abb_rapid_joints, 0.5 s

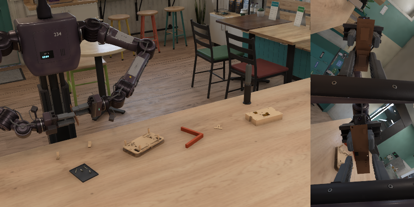R joints 38 48 -63 91 -27 47 159, 475 -18 960, 0 100 0, 50 0 86, 38. L joints 54 55 -90 103 1 39 -5, 449 3 975, 6 -100 -3, 50 1 86, 27. Torso joints 742. Base. Camera 1964 -264 1662, -84 37 -41, 42 90 -5
T_ROB_R: MoveAbsJ [38.3,48.0,-62.7,91.0,-26.6,46.7,159.1], vmax, fine, tool0;
T_ROB_R: g_MoveTo 37.6;
T_ROB_L: MoveAbsJ [54.4,55.5,-90.1,102.7,0.9,39.1,-5.1], vmax, fine, tool0;
T_ROB_L: g_MoveTo 27.3;
Set_torso [741.5];
Set_base [0.0,0.0,0.0];

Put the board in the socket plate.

T_ROB_R: MoveAbsJ [38.3,53.2,-62.7,90.1,-27.0,52.8,158.5], vmax, fine, tool0;
T_ROB_L: MoveAbsJ [54.3,55.3,-90.2,102.4,1.0,39.3,-5.3], vmax, fine, tool0;
T_ROB_L: g_MoveTo 16.0;
Set_torso [743.6];
